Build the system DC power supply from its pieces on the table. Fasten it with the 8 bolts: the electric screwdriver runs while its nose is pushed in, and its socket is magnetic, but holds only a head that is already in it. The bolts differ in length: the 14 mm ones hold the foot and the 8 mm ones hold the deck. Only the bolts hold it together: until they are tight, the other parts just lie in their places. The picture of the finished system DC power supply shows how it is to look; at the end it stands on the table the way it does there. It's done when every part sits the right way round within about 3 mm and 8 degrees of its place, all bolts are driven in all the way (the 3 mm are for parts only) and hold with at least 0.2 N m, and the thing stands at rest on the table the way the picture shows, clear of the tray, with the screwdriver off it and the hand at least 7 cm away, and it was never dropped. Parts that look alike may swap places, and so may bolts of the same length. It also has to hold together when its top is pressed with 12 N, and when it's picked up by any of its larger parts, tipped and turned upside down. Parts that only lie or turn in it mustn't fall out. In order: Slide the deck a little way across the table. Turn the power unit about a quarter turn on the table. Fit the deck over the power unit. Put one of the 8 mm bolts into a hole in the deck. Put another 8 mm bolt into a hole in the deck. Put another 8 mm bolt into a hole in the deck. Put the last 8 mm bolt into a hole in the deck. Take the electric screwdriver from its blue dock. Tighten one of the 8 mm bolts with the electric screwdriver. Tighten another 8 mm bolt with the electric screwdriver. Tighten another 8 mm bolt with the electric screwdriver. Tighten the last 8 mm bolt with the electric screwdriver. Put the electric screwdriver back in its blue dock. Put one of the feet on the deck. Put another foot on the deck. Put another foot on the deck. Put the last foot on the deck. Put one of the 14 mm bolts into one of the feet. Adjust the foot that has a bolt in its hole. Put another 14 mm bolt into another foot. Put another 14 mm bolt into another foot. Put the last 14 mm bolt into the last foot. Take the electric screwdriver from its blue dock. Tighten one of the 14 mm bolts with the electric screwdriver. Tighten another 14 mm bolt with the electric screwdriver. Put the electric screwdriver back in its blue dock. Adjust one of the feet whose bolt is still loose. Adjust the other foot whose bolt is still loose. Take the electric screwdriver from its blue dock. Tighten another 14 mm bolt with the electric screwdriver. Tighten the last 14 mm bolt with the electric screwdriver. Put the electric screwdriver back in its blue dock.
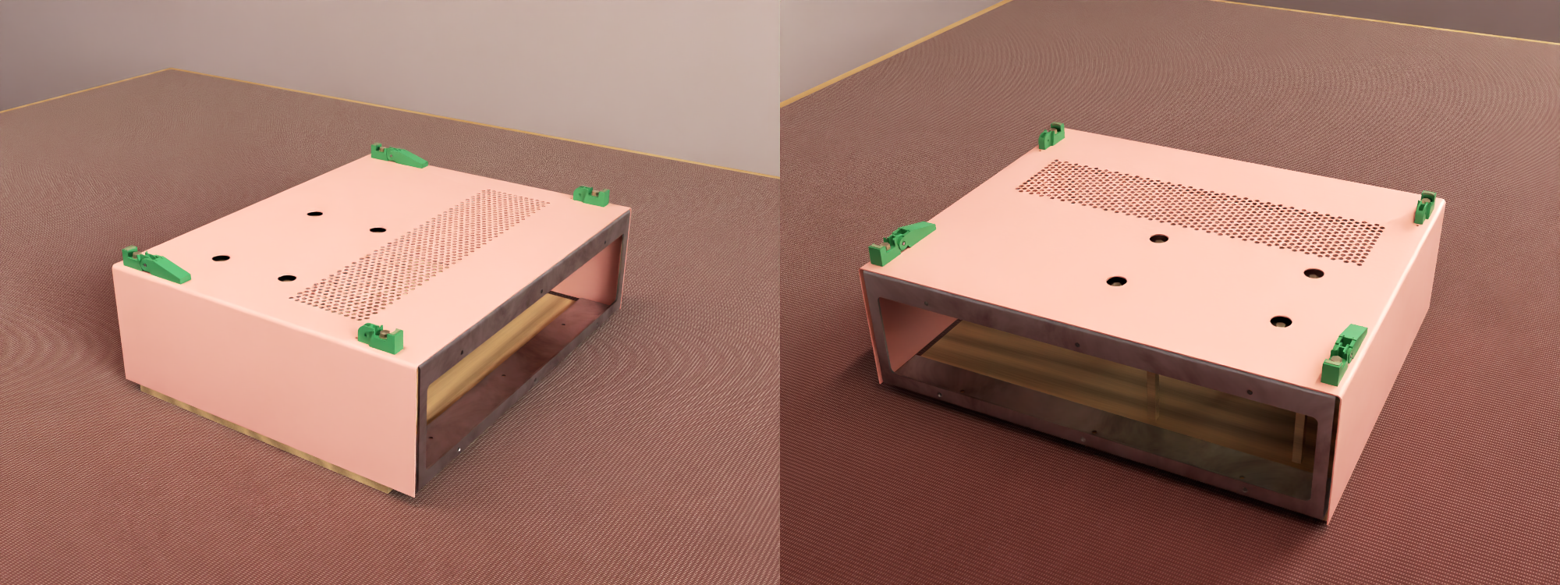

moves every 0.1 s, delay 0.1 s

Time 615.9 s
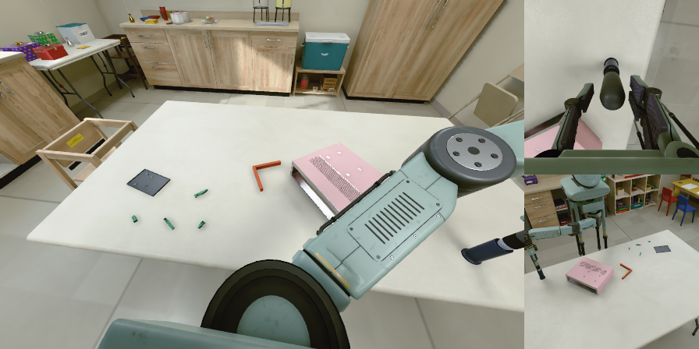C549 R660589289500600499497499400055e571546293

R489460504500500500503
R480463510500500499505
R472467514
R468469516500501499500
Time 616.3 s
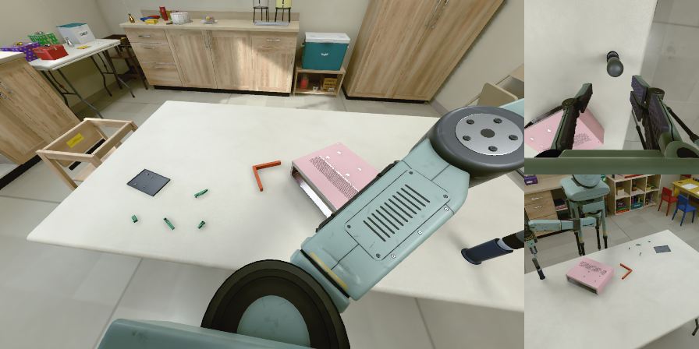C549 R652572292502600499497499400060e564537296

R464470517
R462473518500500499505
R460478518
R456483518499501500500
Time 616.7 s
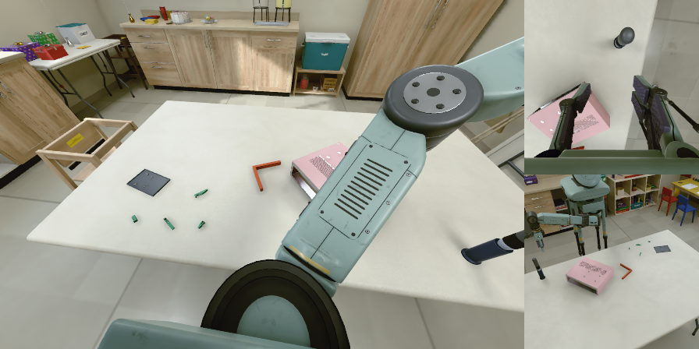C549 R635560300504600500497500400065e548530306

R454489518499501500500e458501527
R452494519499501499504
R452498519e454505524
R453499517500500500500
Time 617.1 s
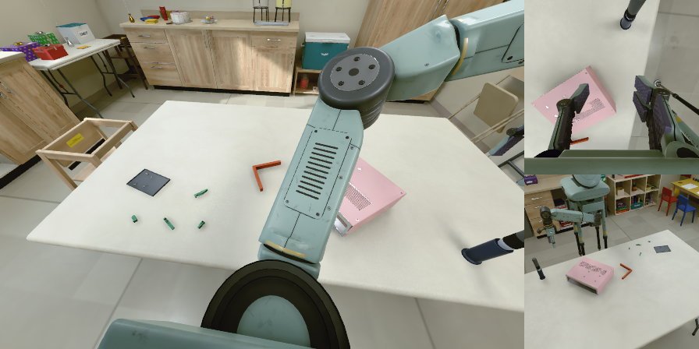C549 R615557308506600499495499400069e528530317

R453500517500500500500
R454500517499501500504
R455500517499501500500
R454501517499500499500
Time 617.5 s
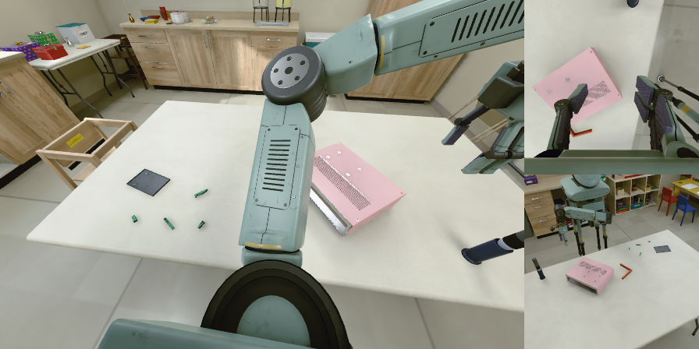C549 R594556315508600499494500400073e507531323

R453501516
R453500516499501500505
R453501516
R451502516500501499500e457517500
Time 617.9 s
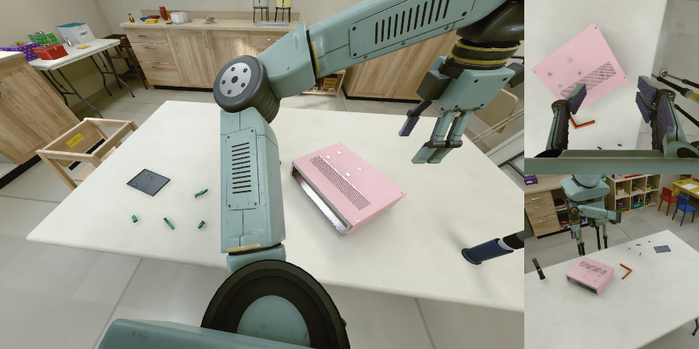C549 R573556322509600499493499400078e486536324

R451501514e454511494
R451501511499500499504e452502486
R450500508
R449500505e452501477
